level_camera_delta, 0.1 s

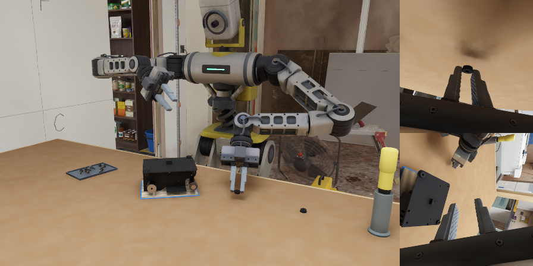R -94 161 1087, 55 55 -63, 49 -82 -29, 28. L 108 383 924, -13 77 -63, 98 3 -17, 17. Base. Camera 418, 0 23 97, 100 0 0

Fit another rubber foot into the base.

R500500500 L489473507511496520494 B500500500
